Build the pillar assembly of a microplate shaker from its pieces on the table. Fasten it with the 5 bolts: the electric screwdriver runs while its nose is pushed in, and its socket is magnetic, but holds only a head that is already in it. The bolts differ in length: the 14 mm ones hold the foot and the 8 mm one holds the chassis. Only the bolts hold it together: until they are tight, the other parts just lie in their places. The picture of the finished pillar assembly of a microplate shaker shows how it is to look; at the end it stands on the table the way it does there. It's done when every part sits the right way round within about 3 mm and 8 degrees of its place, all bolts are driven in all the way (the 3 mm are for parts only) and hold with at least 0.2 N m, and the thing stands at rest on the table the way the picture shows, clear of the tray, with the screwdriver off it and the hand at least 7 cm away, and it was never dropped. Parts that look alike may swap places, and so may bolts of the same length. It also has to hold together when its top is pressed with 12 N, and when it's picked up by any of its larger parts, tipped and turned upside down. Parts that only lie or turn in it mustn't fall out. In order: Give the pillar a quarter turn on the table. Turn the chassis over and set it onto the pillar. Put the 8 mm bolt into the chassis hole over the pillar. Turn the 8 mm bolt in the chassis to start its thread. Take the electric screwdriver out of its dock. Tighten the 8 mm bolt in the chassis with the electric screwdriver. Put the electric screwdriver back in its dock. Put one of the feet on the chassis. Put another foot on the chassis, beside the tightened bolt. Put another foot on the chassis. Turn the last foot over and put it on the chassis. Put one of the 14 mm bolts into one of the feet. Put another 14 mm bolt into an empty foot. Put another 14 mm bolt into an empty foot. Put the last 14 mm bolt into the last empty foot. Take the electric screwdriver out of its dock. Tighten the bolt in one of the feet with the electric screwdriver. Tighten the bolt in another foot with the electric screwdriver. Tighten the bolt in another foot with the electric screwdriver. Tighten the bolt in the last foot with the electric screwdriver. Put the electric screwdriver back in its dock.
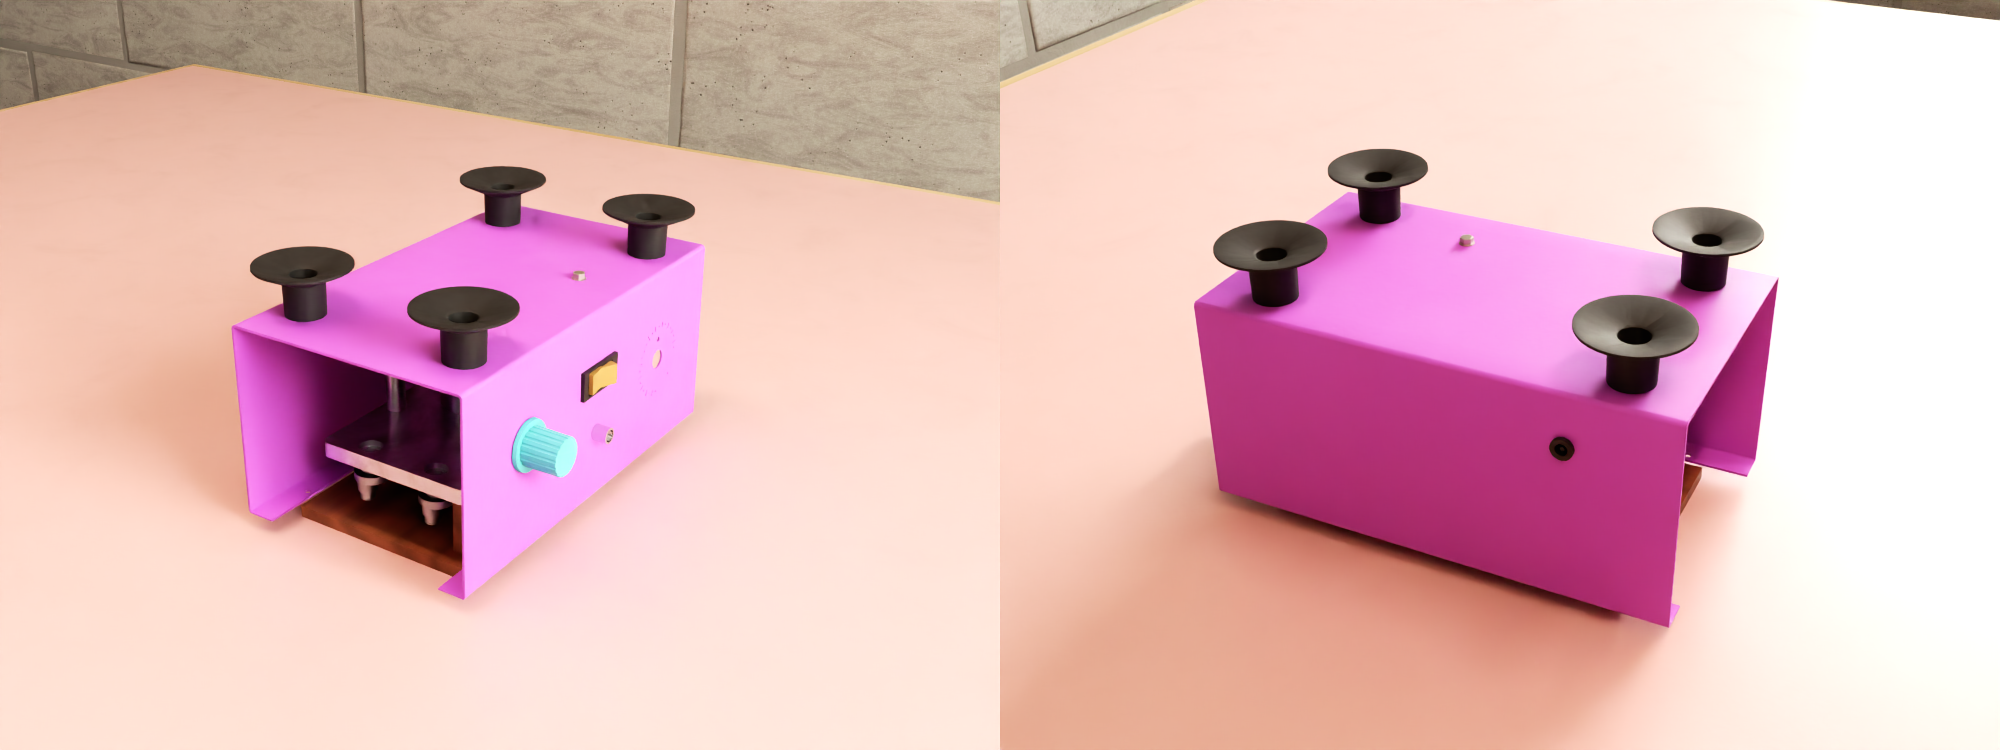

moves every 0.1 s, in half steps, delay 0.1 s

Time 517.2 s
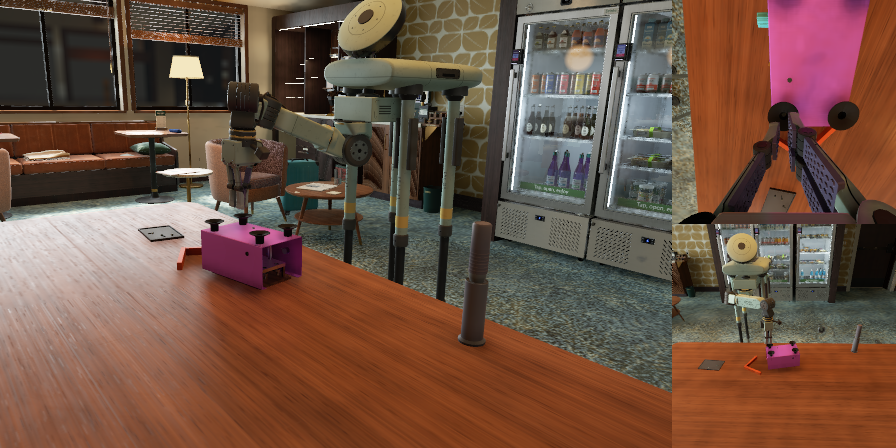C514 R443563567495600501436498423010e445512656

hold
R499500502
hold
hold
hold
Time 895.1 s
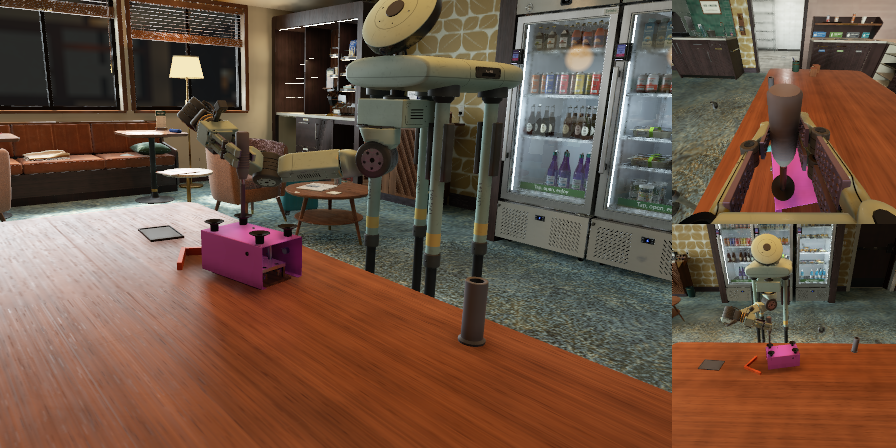C514 R445535565563535430426499433031e446559676

R499502502
hold
R500502500
hold
hold
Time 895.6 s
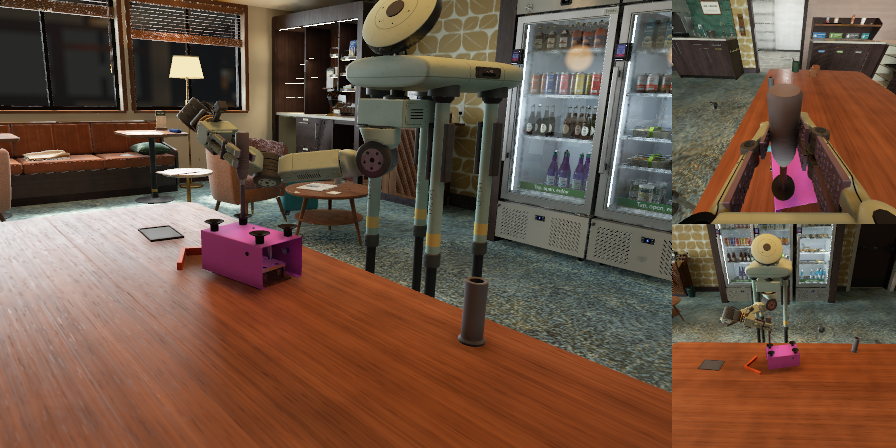C514 R445535565563534430426499433031e446559676

hold
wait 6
R500502500501506498500
R500500500501518498500
R500500500500528500500
R500500500500534500500
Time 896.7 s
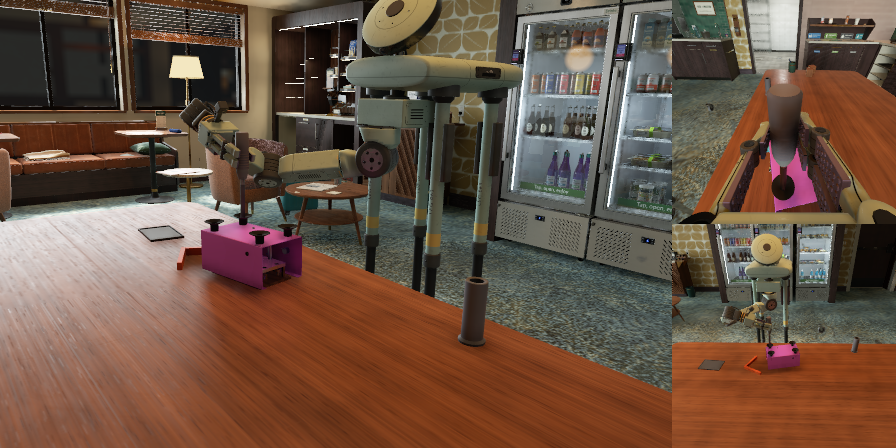C514 R445535565559534426422499438031e447560678

Re513494540
R500498503503496500500
R502498501502476501500
R500498500500466500500
R500498500498466499500
